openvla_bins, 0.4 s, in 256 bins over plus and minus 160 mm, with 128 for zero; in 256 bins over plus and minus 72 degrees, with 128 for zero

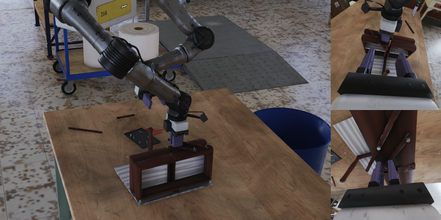R 41 118 1914, -2 88 47, 35 44 -82, 14. L -34 -32 2002, 44 71 -55, -88 21 -43, 54. Base. Camera 1174, 2 -89 -46

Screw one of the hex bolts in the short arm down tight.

128 128 128 128 117 122 0 128 128 128 128 128 128 147 128 128 128
